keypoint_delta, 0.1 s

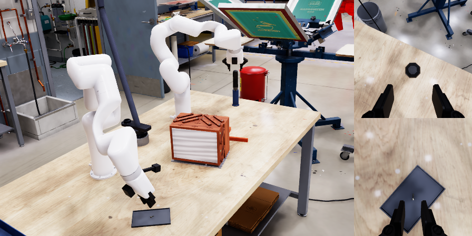R -165 815 1163, 26 93 25, 69 0 -72, 26. L 321 637 2256, 9 86 49, 98 0 -18, 62. Camera 907, -3 39 92, 100 7 0

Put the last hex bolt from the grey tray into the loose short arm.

R483513485530481527529481527 L500500500
